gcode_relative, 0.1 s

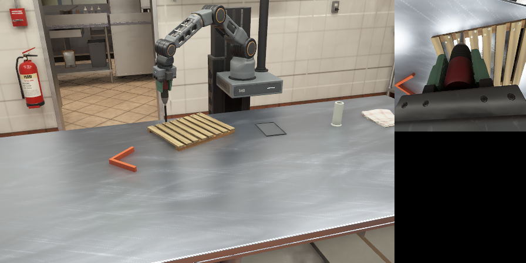R 334 -494 194, -14 -7 -99, -36 93 -1, 35. Base. Camera 1879 -716 638, -89 22 -40, 25 97 -2

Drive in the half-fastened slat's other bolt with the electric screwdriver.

G91 G1 X0.0 Y0.0 Z-0.5 A0.0 B0.0 C0.0 S26.1
